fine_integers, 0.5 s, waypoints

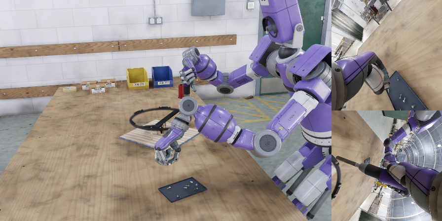R 528 -160 293, 80 46 -38, -51 86 -4, 0, tips 66 96 79, 21 40 86, 5 32 75, -11 26 60. L 632 216 89, -12 19 -97, -98 -19 8, 0, tips 18 -40 106, 19 -52 108, 7 -45 63, -10 -43 56. Base. Camera 765 1236 646, -12 -94 -32, -99 14 -4
52757,-16002,29267,-5492,18965,3151,0,6575,9553,7878,2097,3955,8619,496,3187,7495,-1095,2572,5976,63199,21622,8862,-23489,19525,3314,0,1754,-3960,10644,1905,-5185,10809,654,-4501,6291,-1042,-4293,5579,0,0,0

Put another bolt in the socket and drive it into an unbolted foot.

52723,-16015,29321,-5511,19009,3149,0,6400,9566,7976,2106,3906,7859,553,3440,6577,-1099,2994,5363,67919,16643,14173,-15079,24696,5683,55,1996,-5152,10017,2205,-3981,9905,649,-4426,6347,-1040,-4297,5571,14,14,2
